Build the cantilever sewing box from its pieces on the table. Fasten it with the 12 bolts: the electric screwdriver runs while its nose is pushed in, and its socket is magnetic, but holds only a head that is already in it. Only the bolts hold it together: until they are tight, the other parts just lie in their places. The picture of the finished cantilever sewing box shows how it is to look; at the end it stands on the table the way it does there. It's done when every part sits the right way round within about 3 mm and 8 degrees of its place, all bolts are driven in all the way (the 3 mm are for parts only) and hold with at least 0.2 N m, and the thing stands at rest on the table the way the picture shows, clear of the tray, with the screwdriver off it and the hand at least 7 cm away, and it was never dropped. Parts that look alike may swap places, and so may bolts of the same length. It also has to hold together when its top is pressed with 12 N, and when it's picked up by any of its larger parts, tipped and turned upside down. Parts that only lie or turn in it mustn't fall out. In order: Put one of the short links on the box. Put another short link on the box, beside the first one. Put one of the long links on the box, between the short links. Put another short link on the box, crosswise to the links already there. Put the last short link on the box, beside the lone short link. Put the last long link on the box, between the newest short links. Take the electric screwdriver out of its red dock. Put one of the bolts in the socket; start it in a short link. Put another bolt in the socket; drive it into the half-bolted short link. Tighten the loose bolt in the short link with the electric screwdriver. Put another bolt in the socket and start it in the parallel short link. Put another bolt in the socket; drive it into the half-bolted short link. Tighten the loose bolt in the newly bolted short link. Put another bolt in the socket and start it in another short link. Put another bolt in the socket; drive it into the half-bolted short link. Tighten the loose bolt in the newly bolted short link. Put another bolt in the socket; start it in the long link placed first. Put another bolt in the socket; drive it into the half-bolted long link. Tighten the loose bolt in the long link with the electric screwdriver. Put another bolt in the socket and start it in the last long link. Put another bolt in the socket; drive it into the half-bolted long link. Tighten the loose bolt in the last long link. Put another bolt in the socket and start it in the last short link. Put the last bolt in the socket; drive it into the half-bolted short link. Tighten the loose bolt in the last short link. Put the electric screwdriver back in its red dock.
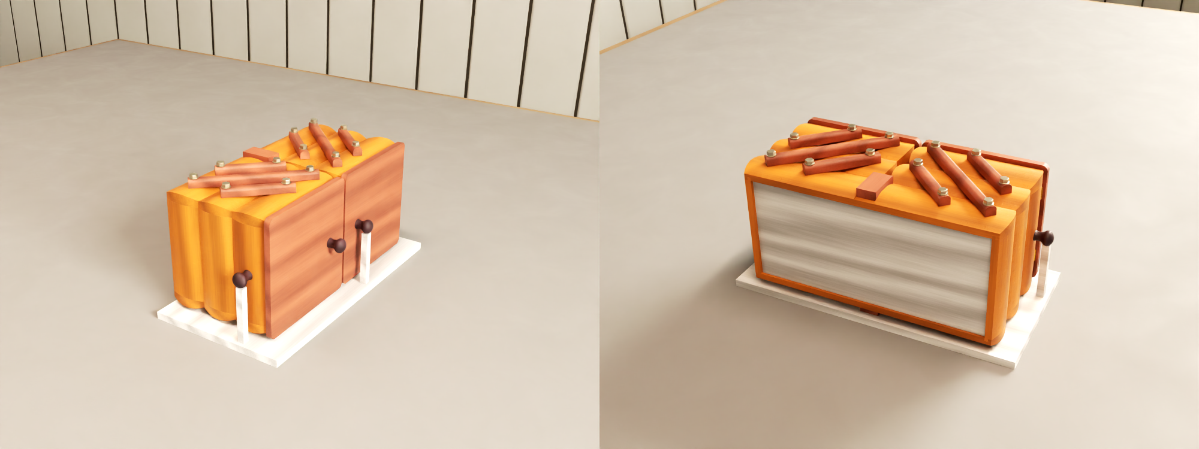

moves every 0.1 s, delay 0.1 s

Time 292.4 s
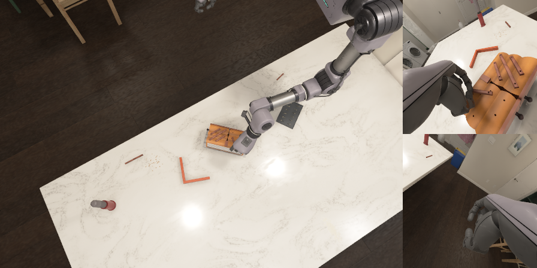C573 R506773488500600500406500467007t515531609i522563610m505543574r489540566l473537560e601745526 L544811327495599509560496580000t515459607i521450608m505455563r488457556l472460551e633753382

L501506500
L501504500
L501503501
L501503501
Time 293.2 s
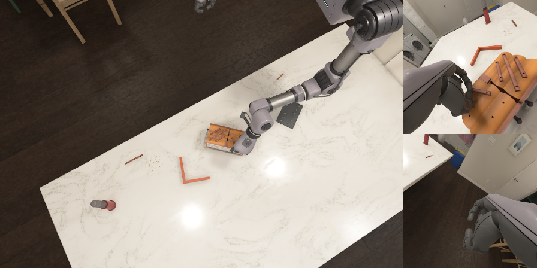C573 R506773488500600500406500467007t515531609i522563610m505543574r489540566l473537560e601745526 L544813328492599510556496583000t515461608i521449607m505456569r488458560l473461555e632753382

Lr500501505l500501504
Lt500502500i500493503m500500502r500502503l500501503
Li501493504
Lt500501500i501492504
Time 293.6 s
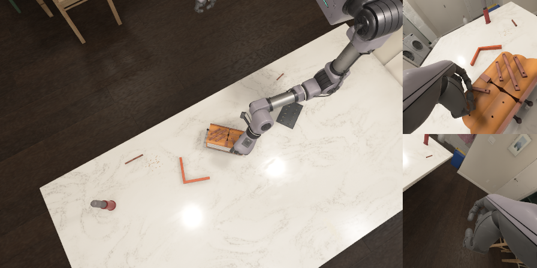C573 R506773488500600500406500467007t515531609i522563610m505543574r489540566l473537560e601745526 L544813328492599510556496583000t516464608i522445607m505457574r489460566l473462559e632753382

Lt500503500i501491504
Li501491504
Li501492504
hold
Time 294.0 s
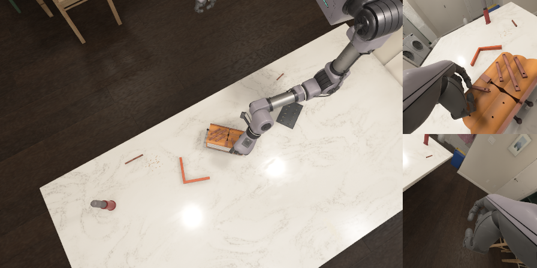C573 R506773488500600500406500467007t515531609i522563610m505543574r489540566l473537560e601745526 L544813327492599510556496583004t516467608i522439609m505457574r489460566l473462560e632753382

L501503501501500499500
L501502501
L501499501
L502494500t500501500i500495503
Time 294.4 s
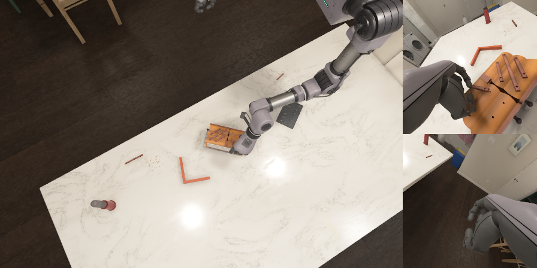C573 R506773488500600500406500467007t515531609i522563610m505543574r489540566l473537560e601745526 L544813328493599511556495583005t516467608i522438610m505457574r489460566l473462560e632753382

L503486497
L504480495t500502500i500500499
L504481495i500503498
L504486497i500504498
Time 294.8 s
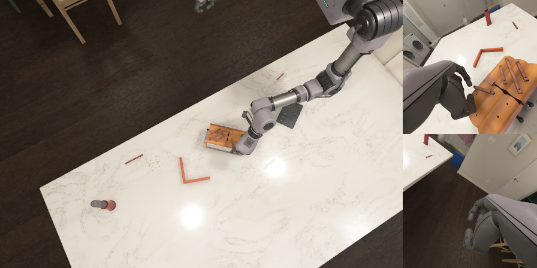C573 R506773488500600500406500467007t515531609i522563610m505543574r489540566l473537560e601745526 L545806326493599511556495583007t515469608i522436611m505457574r489460566l473462560e635753380

L502492498
hold
hold
hold
hold
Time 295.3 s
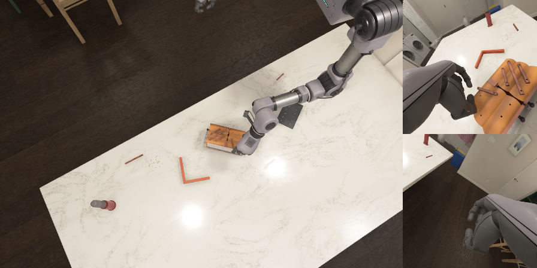C573 R506773488500600500406500467007t515531609i522563610m505543574r489540566l473537560e601745526 L546804326493599511556495583007t515469608i522438610m505457574r489460566l473462560e635753380

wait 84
L499500500499502500500
L498499500499506500500
L497498500498512500500
L494497498496518499500i500499500
L492497498495523499500
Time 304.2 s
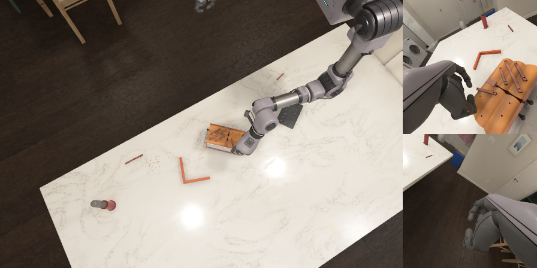C573 R506773488500600500406500467007t515531609i522563610m505543574r489540566l473537560e601745526 L545804326495599509566496575007t515469608i522438610m505457574r489460566l473462560e636752378

L491496498495526499500
L492496498496525499500
L493496499496524499500
L494497499497519500500
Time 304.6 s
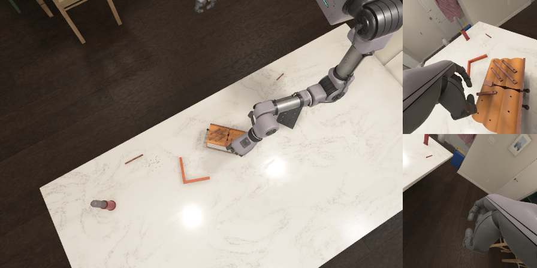C573 R506773488500600500406500467007t515531609i522563610m505543574r489540566l473537560e601745526 L542803325498600504586499552007t515469608i522437610m505457574r489460566l473462560e636752373

L496498499498513500500
L498499499499507500500
hold
L500500500500500500500
